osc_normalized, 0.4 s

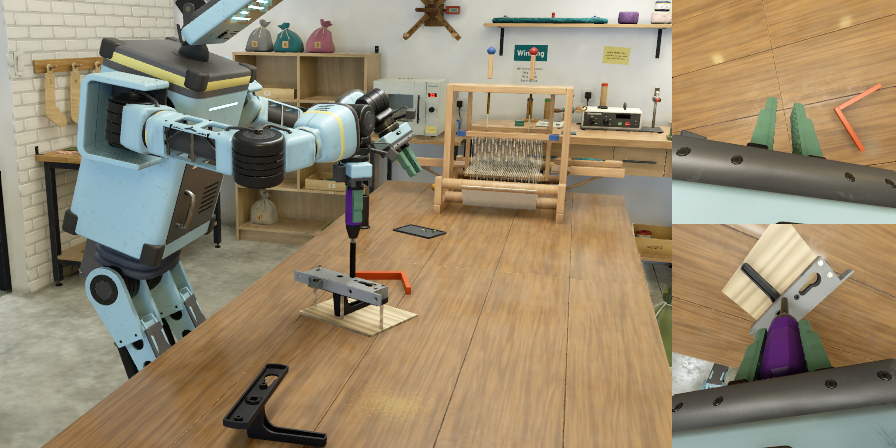R 470 -72 244, 1 1 -100, 50 -87 0, 33. L 538 351 276, 57 0 -82, -41 -87 -29, 17. Base. Camera 831 -1681 637, -24 94 -24, 97 24 1

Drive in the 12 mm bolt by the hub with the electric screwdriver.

[0.000, 0.000, 0.000, 0.000, 0.000, 0.000, 1.00, 0.000, 0.000, 0.000, 0.000, 0.000, 0.000, 0.69, 0.000, 0.000, 0.000]
